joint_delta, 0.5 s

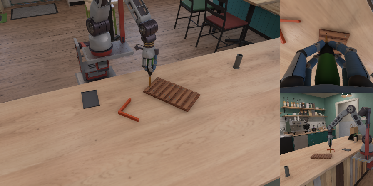R joints -19 22 111 3 44 -116, 776 178 175, 3 6 -100, -68 73 2, 7, tips 20 -10 145, 18 13 146, -18 12 145, -18 -11 145. Torso joints 355. Base. Camera 1757 -284 928, -70 28 -66, 38 93 0

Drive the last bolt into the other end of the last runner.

R502493517501491497493t497512495i501478489m501480490r501520490
